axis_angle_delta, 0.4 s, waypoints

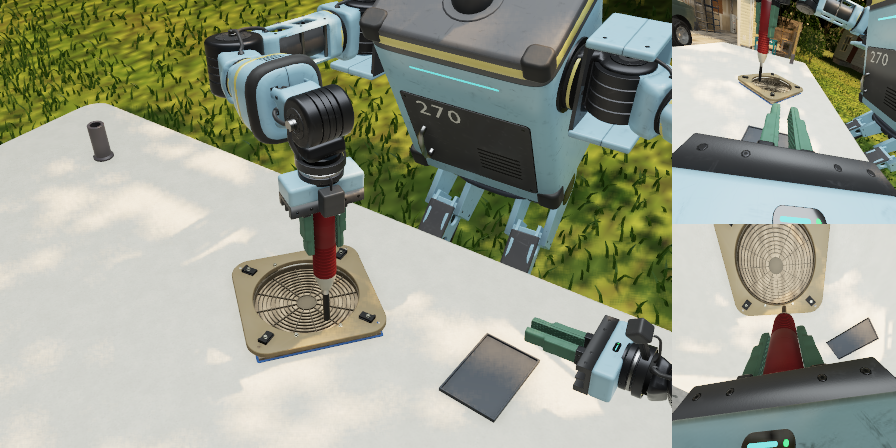R 534 -8 214, 0 -1 -100, -87 49 0, 36. L 450 302 137, 0 -100 -9, -100 0 0, 13. Base. Camera 1142 477 837, -63 -48 -61, -59 81 -2

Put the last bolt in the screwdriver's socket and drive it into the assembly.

right position: 3.8 -3.2 -1.0; rotation: 0.00 -0.47 0.88 0.6; gripper: 2.6
left position: 0.0 0.0 0.0; rotation: 0.15 -0.14 0.98 0.3
base: 0.0 0.0 0.0
